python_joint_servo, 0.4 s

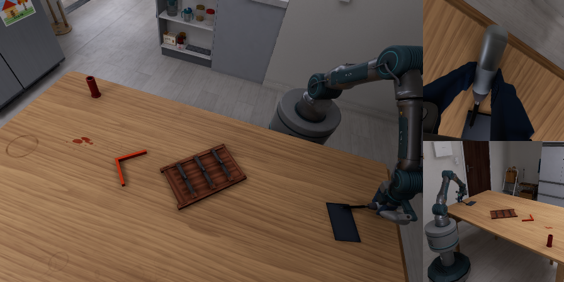R joints -24 34 96 21 48 85, 539 297 35, -7 26 -96, 97 25 0, 29. Torso joints 11. Base. Camera 1109 -304 887, -60 -12 -79, -31 95 9
arm.servo_j([-0.418, 0.597, 1.684, 0.360, 0.840, 1.490])
arm.gripper.move(0.029)
torso.move(0.011)
base.move(0.000, 0.000, 0.000)

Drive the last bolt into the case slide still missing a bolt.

arm.servo_j([-0.383, 0.591, 1.696, 0.364, 0.845, 1.453])
arm.gripper.move(0.000)
